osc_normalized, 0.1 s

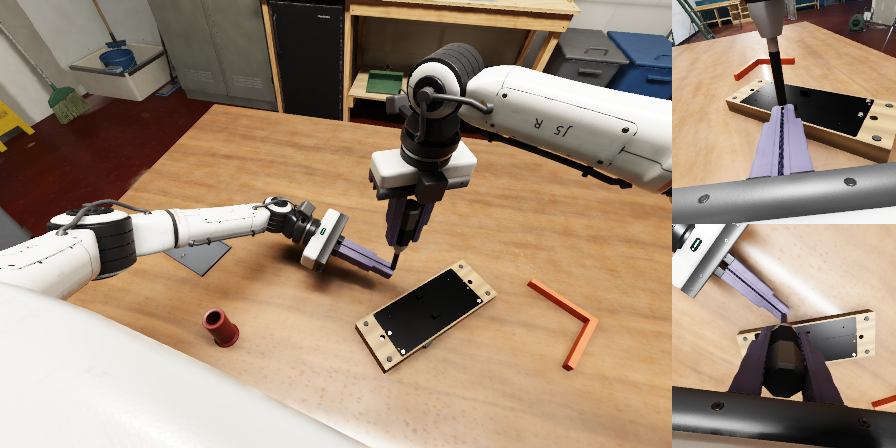R 473 45 197, 0 0 -100, 57 -82 0, 30. L 475 56 71, 1 -97 -24, -100 0 0, 2. Base. Head 23 50. Camera 141 30 598, 59 25 -77, 39 -92 0

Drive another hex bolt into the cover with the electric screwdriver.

[-0.002, -0.003, 0.006, -0.001, 0.000, 0.025, 0.69, 0.000, 0.000, 0.000, 0.000, 0.000, 0.000, 1.00, 0.000, 0.000, 0.000, 0.000, 0.000]
